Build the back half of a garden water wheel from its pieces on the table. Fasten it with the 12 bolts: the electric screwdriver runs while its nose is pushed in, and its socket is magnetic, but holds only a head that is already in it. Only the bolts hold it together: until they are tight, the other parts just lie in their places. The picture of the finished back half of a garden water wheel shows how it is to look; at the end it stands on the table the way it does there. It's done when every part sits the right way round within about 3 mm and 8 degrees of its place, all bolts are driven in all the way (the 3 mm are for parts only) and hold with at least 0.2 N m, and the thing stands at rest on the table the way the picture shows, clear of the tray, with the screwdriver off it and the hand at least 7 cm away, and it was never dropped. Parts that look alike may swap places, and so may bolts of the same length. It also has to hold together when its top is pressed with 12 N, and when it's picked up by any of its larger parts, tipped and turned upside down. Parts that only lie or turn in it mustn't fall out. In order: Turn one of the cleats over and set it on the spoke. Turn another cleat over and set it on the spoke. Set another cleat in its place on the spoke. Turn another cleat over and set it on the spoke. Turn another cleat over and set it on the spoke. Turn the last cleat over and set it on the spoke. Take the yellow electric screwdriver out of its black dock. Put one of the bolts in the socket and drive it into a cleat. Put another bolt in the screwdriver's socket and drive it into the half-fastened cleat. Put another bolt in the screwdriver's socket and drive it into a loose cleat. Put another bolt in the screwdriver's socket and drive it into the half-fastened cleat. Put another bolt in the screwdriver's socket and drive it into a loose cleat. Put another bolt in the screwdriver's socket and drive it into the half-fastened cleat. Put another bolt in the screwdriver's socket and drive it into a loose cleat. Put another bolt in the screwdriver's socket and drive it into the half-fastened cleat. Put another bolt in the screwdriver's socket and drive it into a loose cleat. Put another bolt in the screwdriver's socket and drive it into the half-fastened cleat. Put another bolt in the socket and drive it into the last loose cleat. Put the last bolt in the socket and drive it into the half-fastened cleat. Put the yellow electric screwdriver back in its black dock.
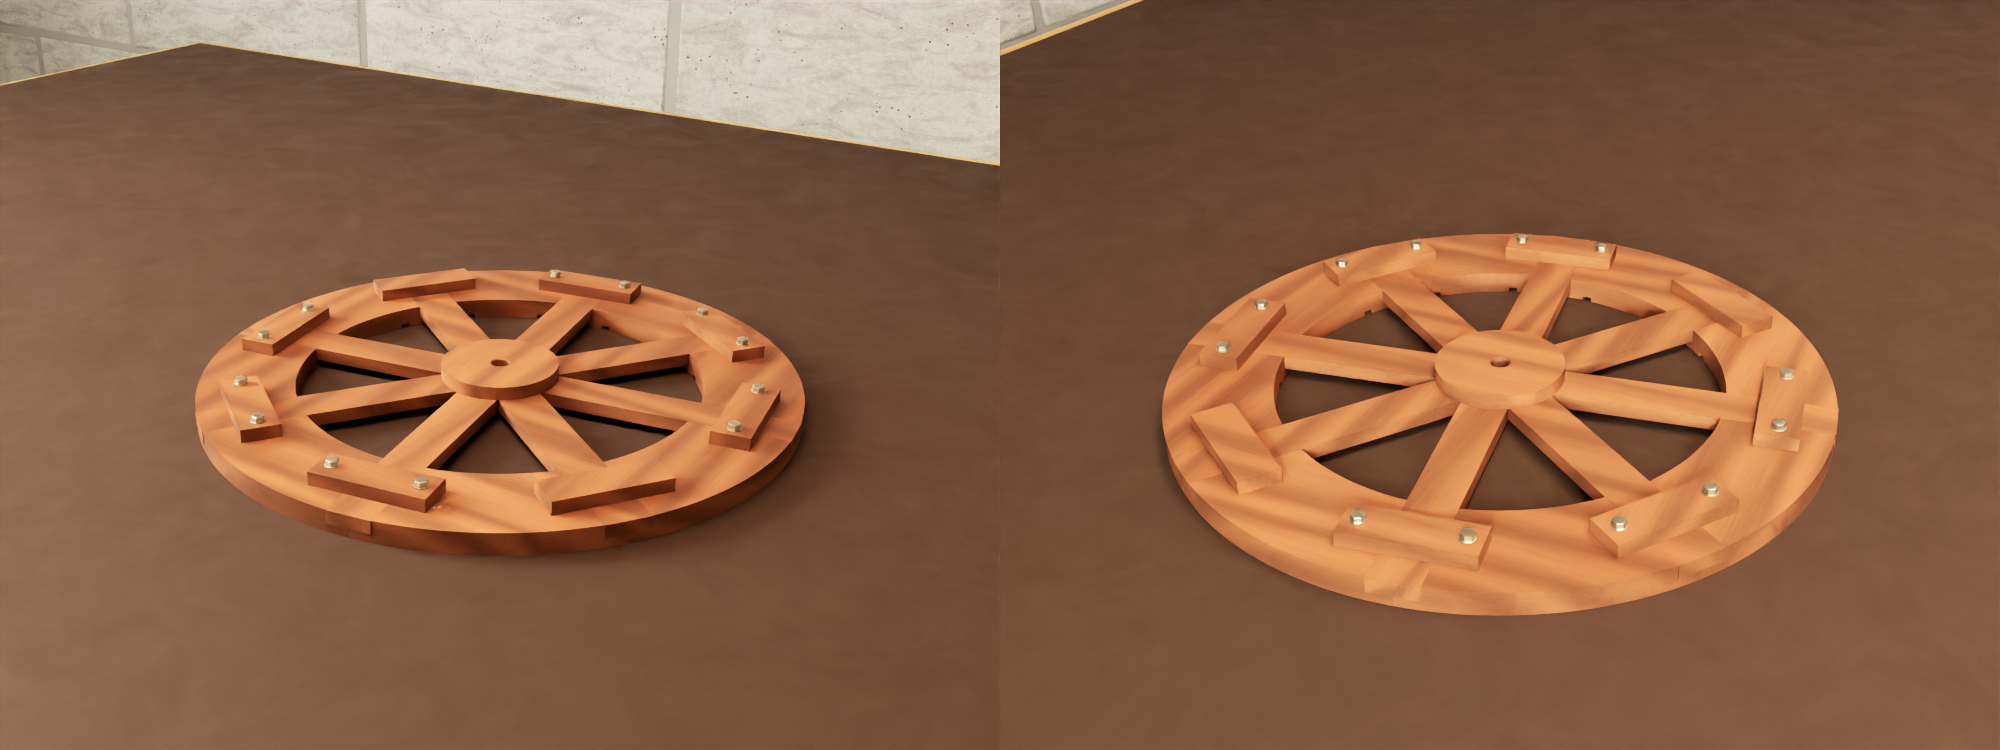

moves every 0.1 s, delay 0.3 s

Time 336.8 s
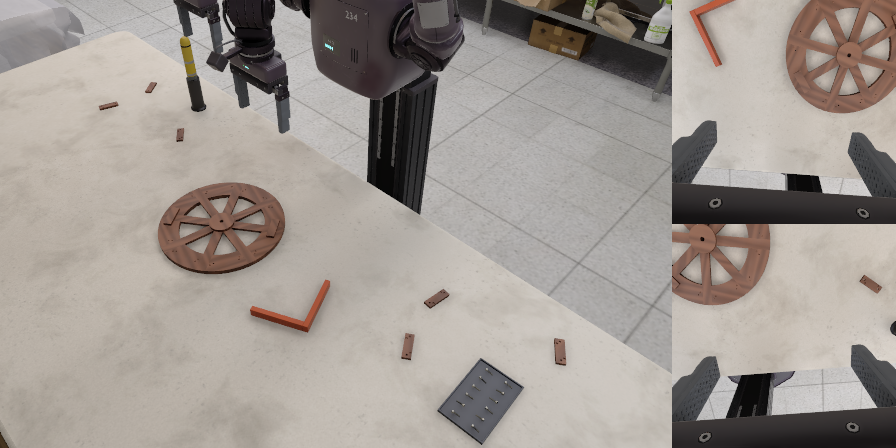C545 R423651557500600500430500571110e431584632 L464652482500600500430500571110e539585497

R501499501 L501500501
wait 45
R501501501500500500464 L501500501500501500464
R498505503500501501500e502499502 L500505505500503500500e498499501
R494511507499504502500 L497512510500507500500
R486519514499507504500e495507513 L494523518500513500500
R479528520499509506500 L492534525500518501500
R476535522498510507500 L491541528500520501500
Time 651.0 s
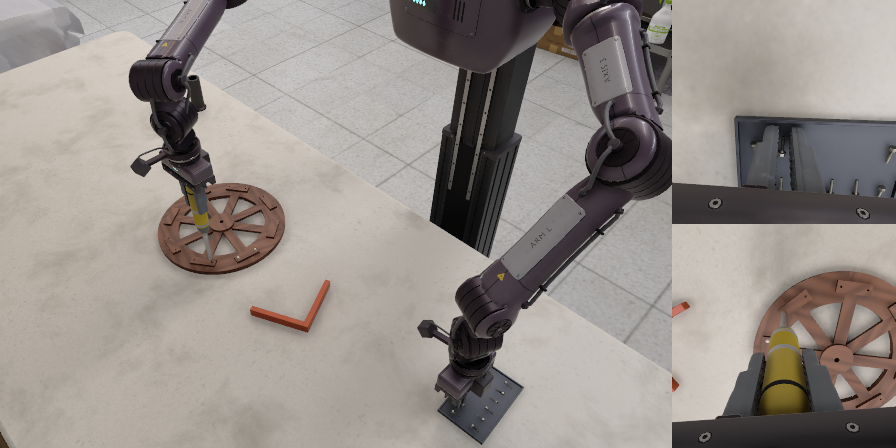C545 R427696466500600501427500568029e447605534 L555743383500600500571500570009e597613400

R501499503
R501499500
R500499498501500500500
R500499498502500500500
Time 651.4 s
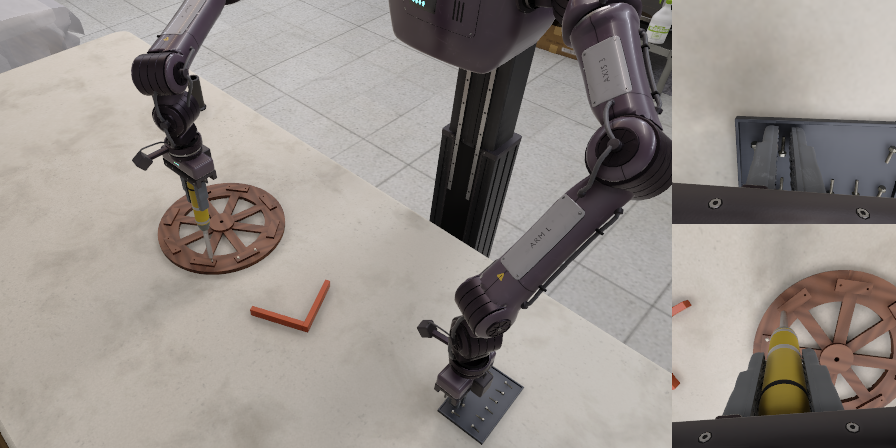C545 R428695468500600497427502568029e446605539 L555743383500600500571500570009e597613400

R500500498502500500500
R501501499
R502501500501500500500
hold
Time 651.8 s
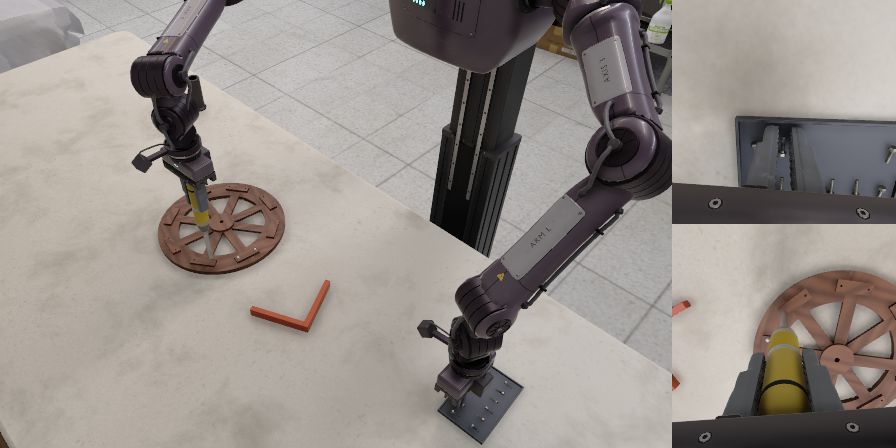C545 R427696467500600499427501568029e446605536 L555743383500600500571500570009e597613400

hold
hold
hold
hold
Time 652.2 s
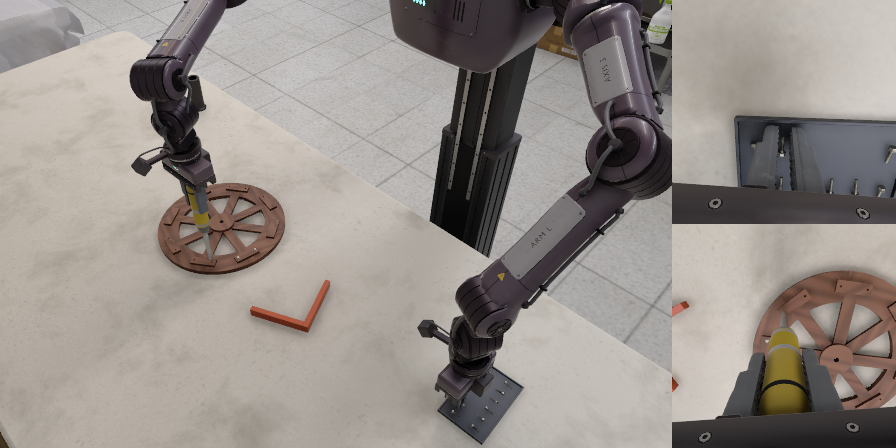C545 R427696467500600501427500568029e447605534 L555743383500600500571500570009e597613400

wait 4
R501500503
R501497505498500500500
R501496507497500500500e497496510
R501497506497500500500
hold
R501499500
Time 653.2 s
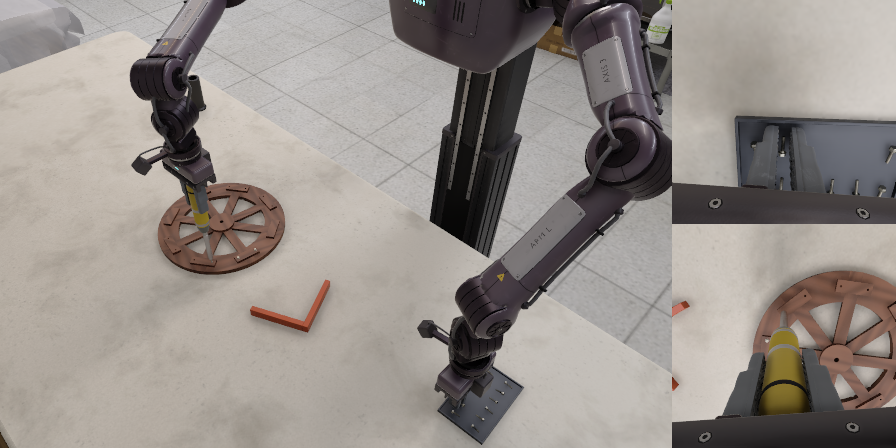C545 R427696468500600499427501568029e446604538 L555743383500600500571500570009e597613400

R501499498502500500500
R501499497
R501500497502500500500
R501501499
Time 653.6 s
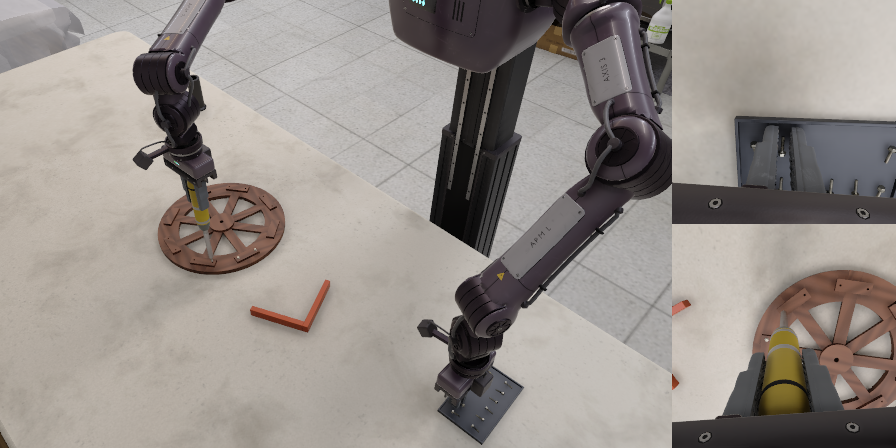C545 R427696468500600497427502568029e446604537 L555743383500600500571500570009e597613400

R501501500501500500500
hold
hold
hold
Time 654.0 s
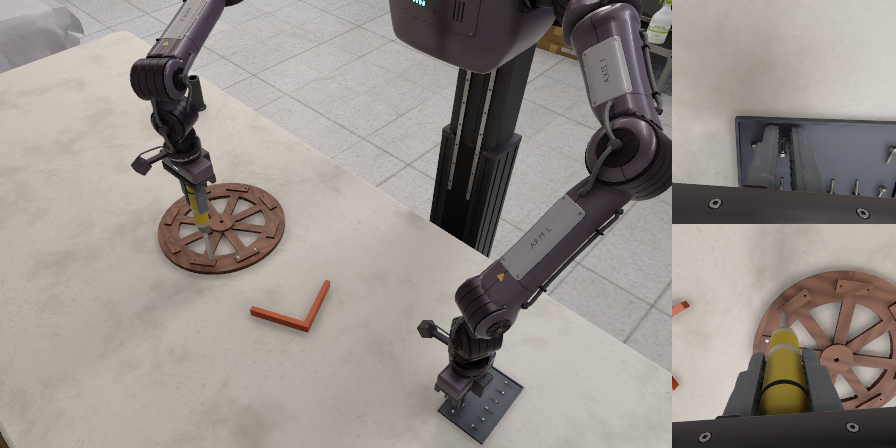C545 R428696467500600501427500568029e447604534 L555743383500600500571500570009e597613400

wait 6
R502499503
R502497505498500500500
R502495507497500500500
R502496506497500500500
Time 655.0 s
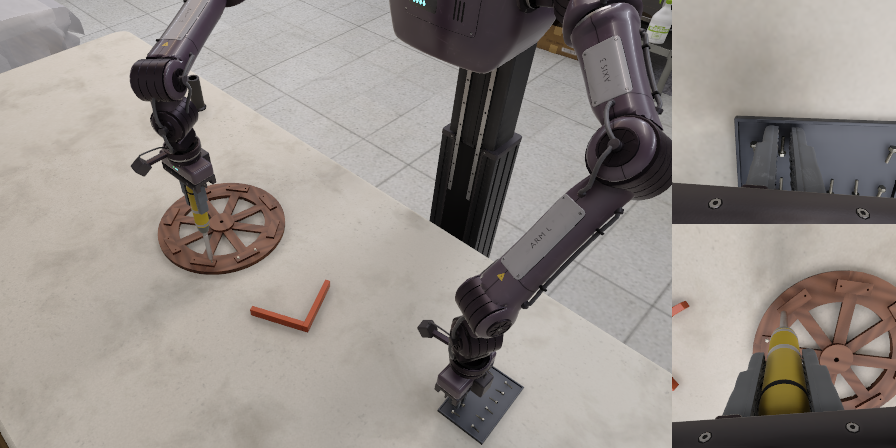C545 R427696467500600501427500568029e447604534 L555743383500600500571500570009e597613400

R501498503
R500499500
R500499498501500500500
R501500498502500500500
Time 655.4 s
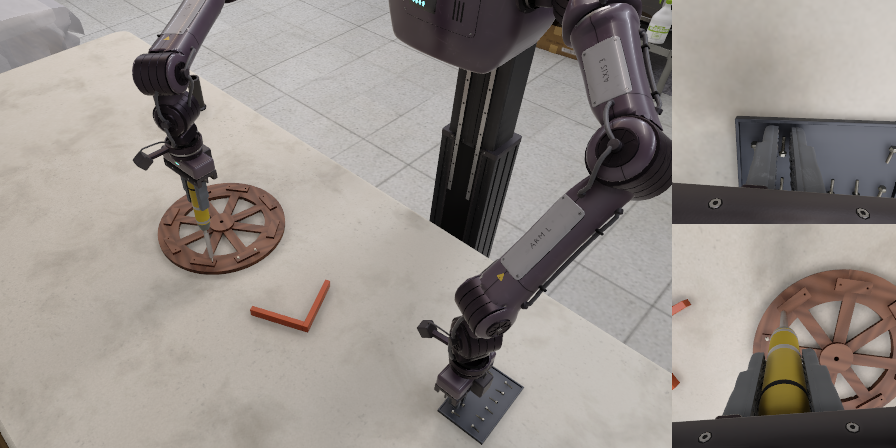C545 R428695469500600497427502568029e446604539 L555743383500600500571500570009e597613400

R501500498502499500500
R501501499502500500500
R501501499
hold
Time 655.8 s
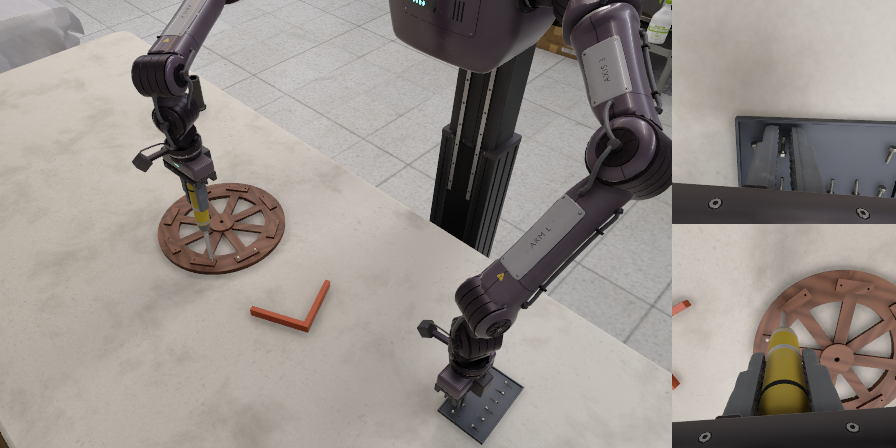C545 R428696467500600499426501568029e446604536 L555743383500600500571500570009e597613400

hold
hold
hold
hold
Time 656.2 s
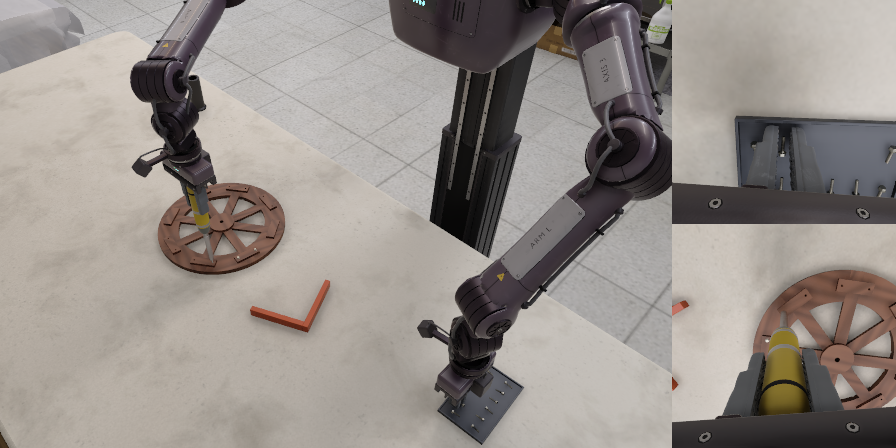C545 R428697467501600501427500568029e447604534 L555743383500600500571500570009e597613400

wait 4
R501499501 L501499501500500500491
R501502502
R501504502
R500505502 L500499501
R500504501
R501505501
R501505501
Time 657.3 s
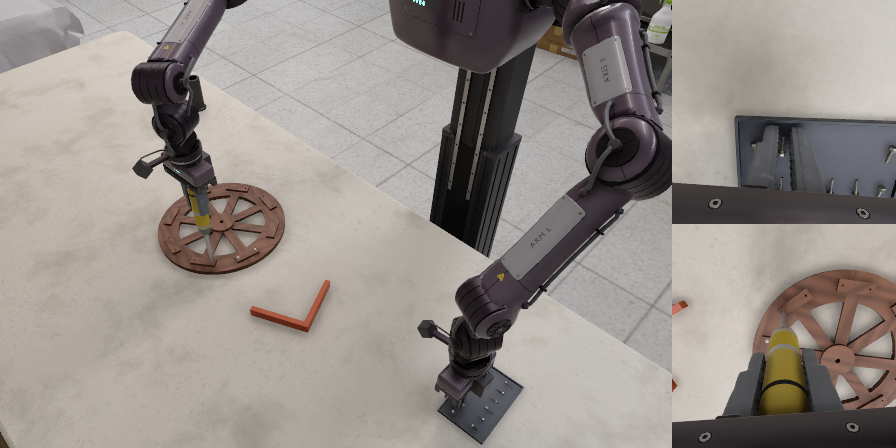C545 R428698467501600501427500568029e447605534 L555743383500600500571500570005e597613400

hold
R500504502
hold
hold
